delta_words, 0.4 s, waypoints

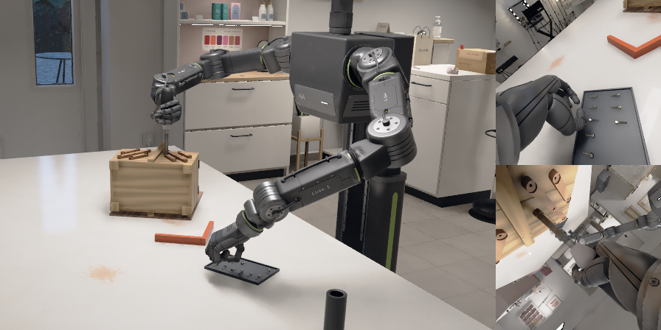R -234 346 1742, -41 16 -90, 90 22 -37, 0, tips 13 40 102, 17 46 104, 5 30 99, -11 39 103, -23 39 91. L -30 597 1357, 0 97 23, 100 0 1, 3, tips 15 -28 90, 15 -51 91, 6 -37 62, -9 -34 55, -18 -33 50. Base. Camera 622, 1 26 97, 100 -4 0

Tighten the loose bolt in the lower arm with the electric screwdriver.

R left 1 up 2 away 1 tipaway 0t504516493i500482490m500500499r500500500l500498500 L right 0 open 1t500500500i500500500m500500500r500500500l500500499 B500500500
